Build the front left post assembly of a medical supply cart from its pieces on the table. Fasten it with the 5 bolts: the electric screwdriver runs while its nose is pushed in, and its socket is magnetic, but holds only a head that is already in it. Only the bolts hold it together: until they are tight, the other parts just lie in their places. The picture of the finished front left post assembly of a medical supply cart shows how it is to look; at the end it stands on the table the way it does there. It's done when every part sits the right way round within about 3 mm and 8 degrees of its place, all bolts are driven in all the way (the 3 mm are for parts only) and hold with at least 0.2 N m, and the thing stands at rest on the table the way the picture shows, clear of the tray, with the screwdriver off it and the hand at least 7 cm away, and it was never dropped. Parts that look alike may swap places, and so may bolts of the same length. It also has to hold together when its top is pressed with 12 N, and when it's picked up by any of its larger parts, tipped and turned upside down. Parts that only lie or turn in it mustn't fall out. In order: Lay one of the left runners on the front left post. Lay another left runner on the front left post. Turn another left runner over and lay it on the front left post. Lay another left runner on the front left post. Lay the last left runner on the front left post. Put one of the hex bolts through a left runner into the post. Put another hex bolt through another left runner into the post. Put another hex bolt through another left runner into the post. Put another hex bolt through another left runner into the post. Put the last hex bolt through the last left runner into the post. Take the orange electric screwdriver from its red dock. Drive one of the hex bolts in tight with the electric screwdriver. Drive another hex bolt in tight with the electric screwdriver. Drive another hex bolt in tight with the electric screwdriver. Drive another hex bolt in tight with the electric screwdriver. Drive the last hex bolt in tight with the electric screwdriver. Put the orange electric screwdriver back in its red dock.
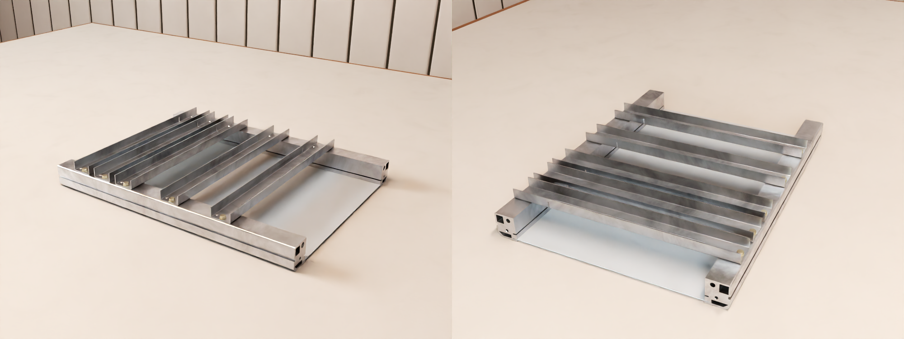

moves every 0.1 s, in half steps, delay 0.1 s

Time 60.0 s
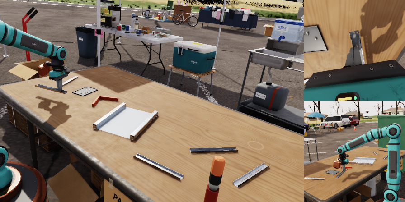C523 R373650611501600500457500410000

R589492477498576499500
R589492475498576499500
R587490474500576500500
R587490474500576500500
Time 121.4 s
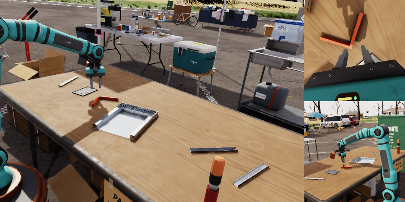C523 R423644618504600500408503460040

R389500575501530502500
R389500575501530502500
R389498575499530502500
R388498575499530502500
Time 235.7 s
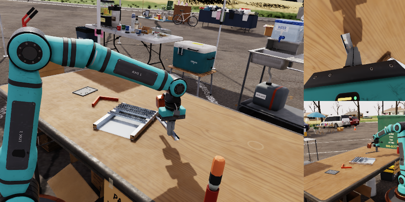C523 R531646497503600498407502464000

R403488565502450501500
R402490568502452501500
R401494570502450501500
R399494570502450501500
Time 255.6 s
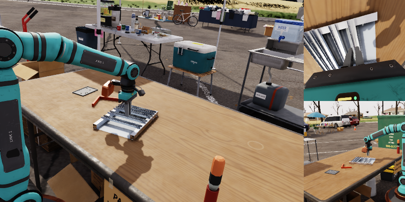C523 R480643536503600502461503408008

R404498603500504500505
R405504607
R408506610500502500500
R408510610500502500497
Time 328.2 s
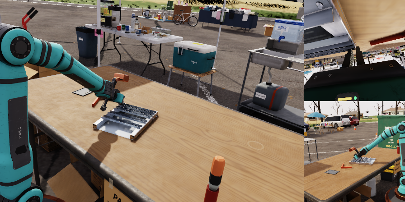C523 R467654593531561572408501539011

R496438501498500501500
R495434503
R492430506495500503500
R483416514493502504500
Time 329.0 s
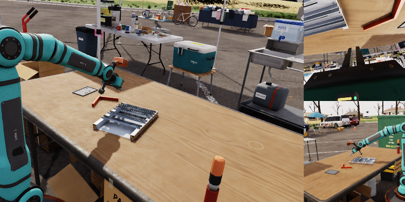C523 R463631597530567568408501539011

R443390556476504510500
R438398561474502511500
R435408564471502512500
R427428570468504515500
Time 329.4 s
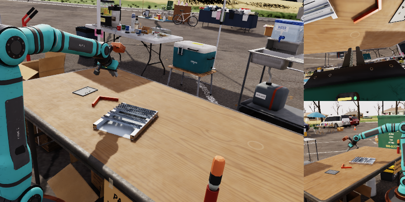C523 R455614606528576558409502541011

R421448574466504517500
R412472582465504519500
R409492587463504518500
R409514587463504518500
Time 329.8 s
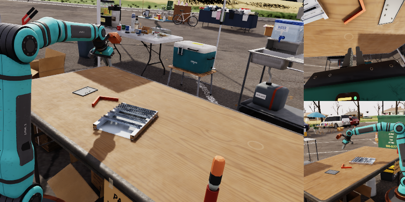C523 R444605617522588543410502543011

R412532584463504518500
R417552575466504517500
R423568567468504517500
R431588561472502517500
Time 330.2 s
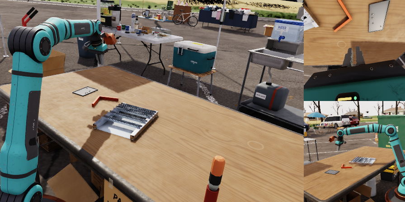C523 R430609631514596524411502545011

R438602559474502515500
R443612556477502514500
R446614553478502512500
R448614549479502513500
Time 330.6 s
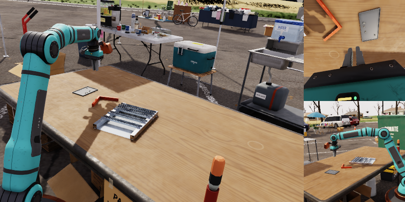C523 R419624642506599509412502547011

R449610545482502511500
R458606535484502510500
R469598526488502507500
R480590517
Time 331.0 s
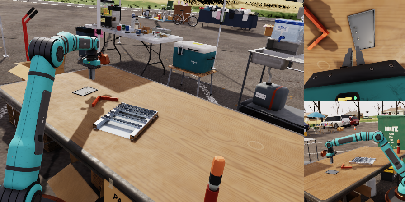C523 R412643649500600498412501548011

R488576511495500503500
R494558505
R500540500
R502524499
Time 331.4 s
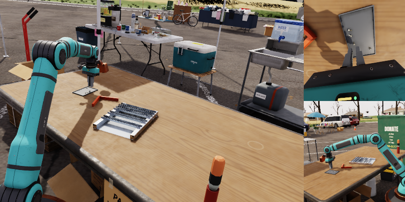C523 R409656652498600494412502548011

hold
R501500498
hold
hold
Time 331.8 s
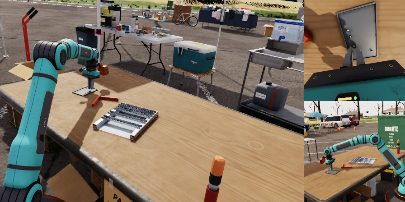C523 R409659652498600494412502548011

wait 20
R499498498
R499502496500502500500
R499506496500506500500
R499510496502508501500
R499510498502508501500
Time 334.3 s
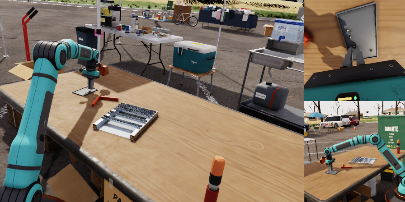C523 R409660652498600493413502548011

R499508498
R499506498
R499506498
R499506498
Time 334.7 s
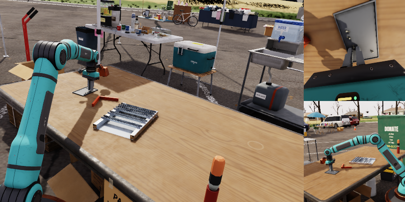C523 R409662652498600494414501551011

R500506500
R500504500
hold
R501496498
hold
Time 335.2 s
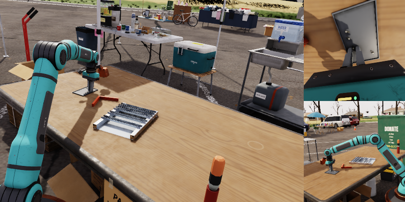C523 R409663652498600494414501551011

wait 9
R499498496500500500489
hold
hold
R501496498
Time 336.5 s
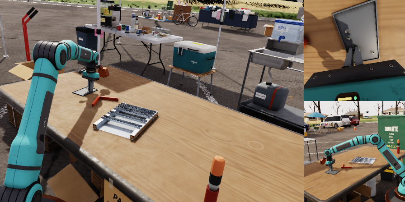C523 R409663652498600494414501551006

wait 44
R501494498
R501480498
R504464495501500498500
R514442481506500495500
R529430465513498491500
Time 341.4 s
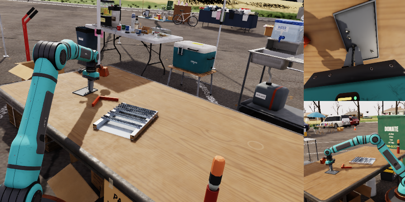C523 R409661652498600494414501552006

R552438440522496488500
R568456420530494484500
R578470407535494481500
R582476402536494479500
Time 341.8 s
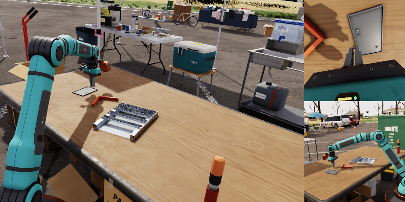C523 R415652645503600504413501550006

R582476402536494478500
R582476402536494479500
R584476402537496480500
R586476403537494480500
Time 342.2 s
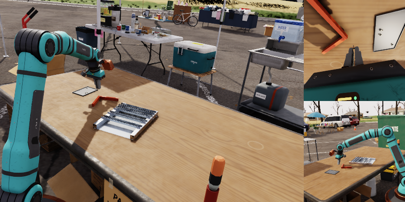C523 R428649630514596523412501547006

R588476403537494480500
R586474403537494480500
R587474401537496482500
R589474400537496482500
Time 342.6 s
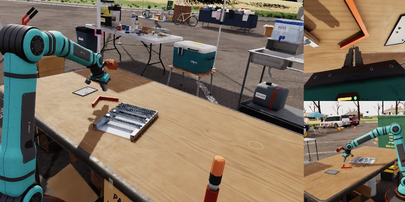C523 R441645615522588543410501544006

R590478398537496482500
R585482400537494482500
R572488413532496485500
R559494428527496487500
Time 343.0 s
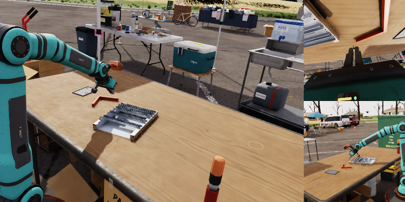C523 R455642599528575560409501541006

R547502441522498490500
R537516455515498492500
R525530466511500493500
R515540477507500496500
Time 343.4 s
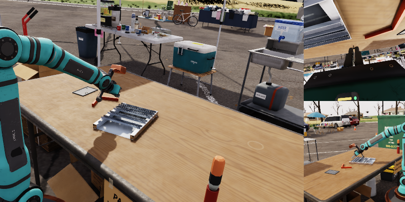C523 R463642589530564570408501539006

R508542486
R503532490
R500518494
hold
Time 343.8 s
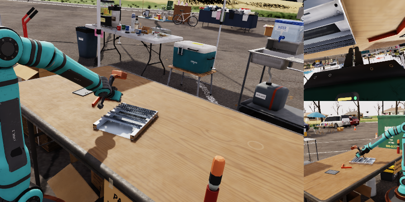C523 R465649586531562572408501539006

R501502498498500499500
hold
R500498500
hold
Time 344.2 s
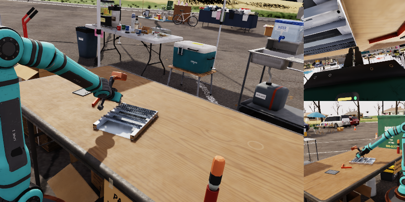C523 R465650586531562572408501539006

hold
hold
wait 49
R499498498
R497504497
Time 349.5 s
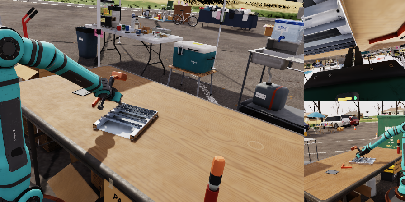C523 R465650586531562572408501539006

R495514496
R494520498
R496520499
R498514499
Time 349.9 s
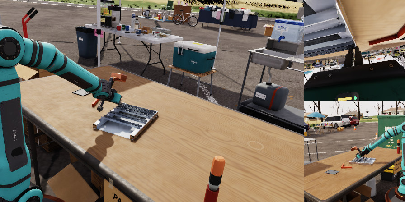C523 R464652586532562572408501539006

R500508500
R501504502
hold
R501502502
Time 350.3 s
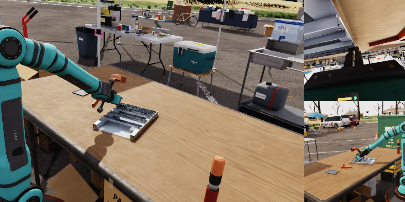C523 R464654586531562572408501539006

R500502500502500501500
hold
hold
hold
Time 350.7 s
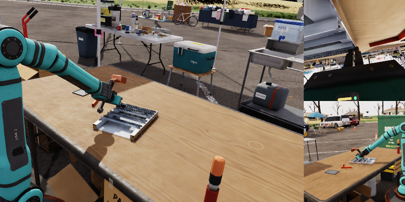C523 R465655586531562572408501539006

hold
hold
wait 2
R498498499500500500514
R498498499500500500505
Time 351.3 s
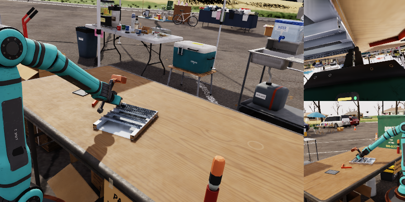C523 R465655586532562572408501539006

hold
hold
hold
hold
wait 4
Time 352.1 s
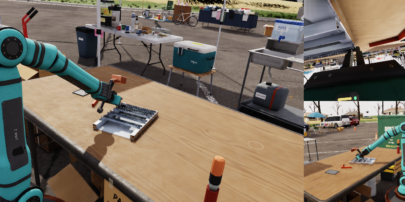C523 R464655586531562572408501539011

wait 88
R499492498
R499478498
R496462499
R493452502500498500500
R489448507498496501500
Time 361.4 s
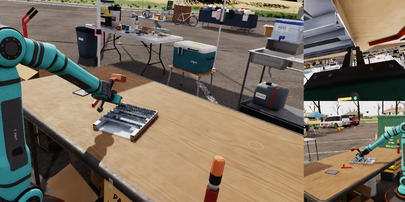C523 R464652586531562572408501539011

R487448509496496501500
R481448513493494502500
R464456531486488506500
R440468553476480510500
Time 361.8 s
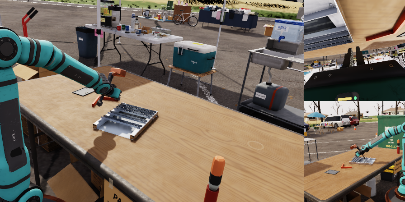C523 R463645588530563572407501537011

R422484572468474509500
R413498580464470510500
R410504582462468509500
R413506580462466509500
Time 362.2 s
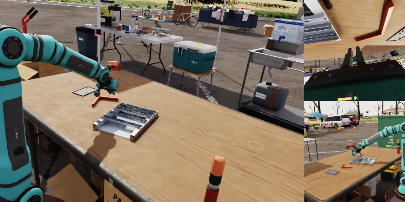C523 R454641596520573566404502528011

R412506578462466507500
R412506576461466505500
R410510575461466503500
R410512575462466501500
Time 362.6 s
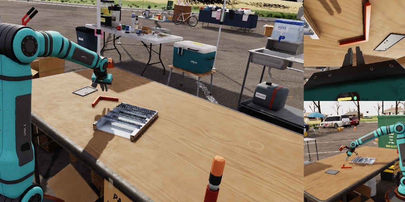C523 R439643610506587549400502508011

R412512578461468499500
R414508578461468499500
R415508579461468497500
R416510577462468495500
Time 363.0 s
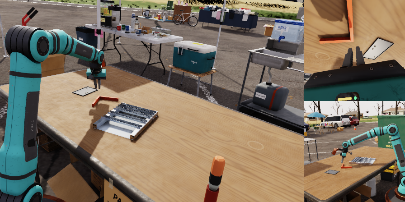C523 R427645621500595531400502492011

R415510579462468493500
R418512578463468491500
R426520572467470492500
R438532559473476492500
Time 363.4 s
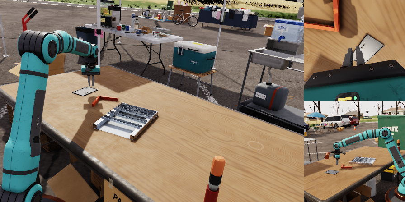C523 R413647636500600508404502473011

R456546541481482494500
R474554523489490497500
R488552511
R496540505498498499500
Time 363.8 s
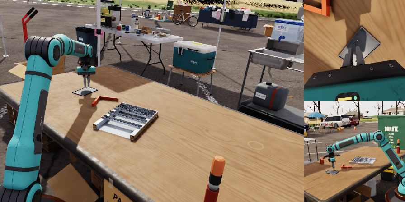C523 R404653644504600495408501462011

R500524500
R501510498
hold
hold
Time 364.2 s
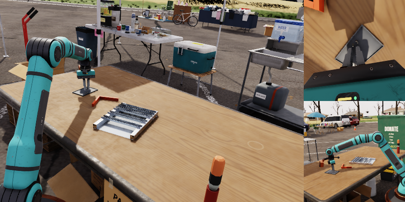C523 R404659645504600494408501461011

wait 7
R501498498
R501502498500496500500
R501506498500490500500
R501510498500488500500
R501510498500490500500
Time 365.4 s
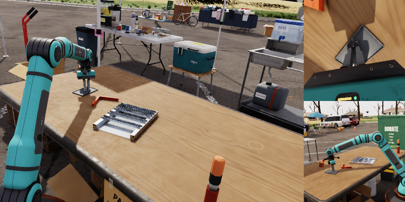C523 R404660645504600494409501459011

R501510496500492500500
R501510496
R501508498
R501508498
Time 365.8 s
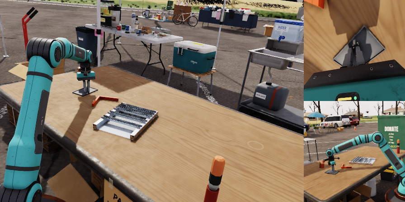C523 R404662645504600494411501454011

R501506498
hold
R501496498
hold
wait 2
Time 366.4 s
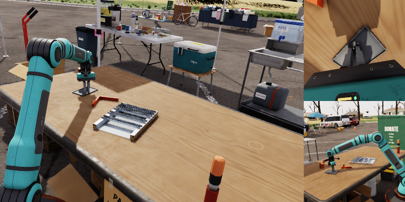C523 R404663645504600494411501454011

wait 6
R501496498500500500489
hold
hold
hold
hold
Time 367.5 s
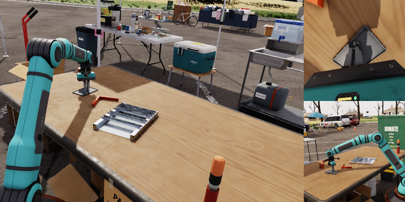C523 R404663645504600493411501454006

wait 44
R499488498
R499474498
R508454488504504501500
R520438475510510503500
R539436455519518508500
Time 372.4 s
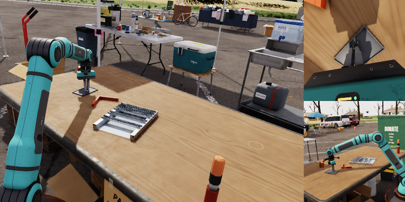C523 R405659645504600494411501455006

R555446435526524510500
R566464422532530512500
R572478413534532512500
R573484409536532511500
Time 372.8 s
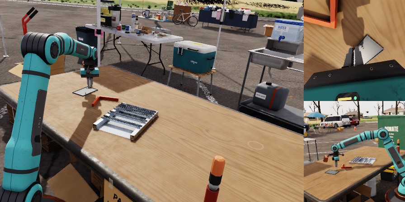C523 R413652635499600508406501467006

R575482410537532509500
R577480411538534507500
R576480414536534505500
R578480415537534503500
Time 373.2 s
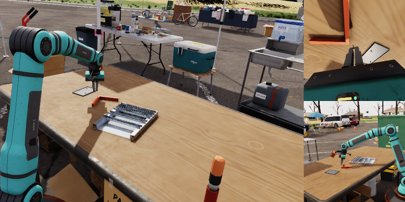C523 R425649621496596528401501485006

R579478413537534501500
R582476410538534499500
R585476407537534496500
R583480406537534496500
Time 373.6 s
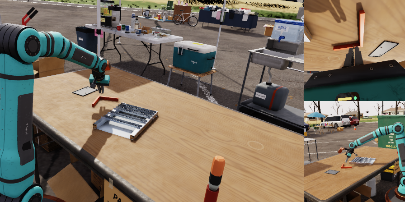C523 R437646608502588548400501503006

R581484405537534495500
R581484405536534492500
R583482406536534490500
R577484411533532489500
